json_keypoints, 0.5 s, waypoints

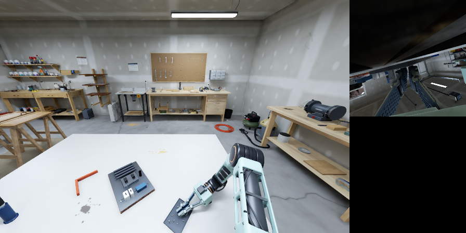R 398 102 21, -44 84 -30, -88 -47 0, 6. Base. Camera 13 135 719, 93 0 -37, 0 -100 0
{"arm": {"points": [450.9, 1.3, 57.9, 409.1, 108.4, 21.4, 386.1, 96.3, 21.4]}, "base": [0.0, 0.0, 0.000]}

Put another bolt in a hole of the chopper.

{"arm": {"points": [466.5, 54.6, 146.5, 427.0, 155.4, 93.4, 407.0, 141.6, 88.0]}}
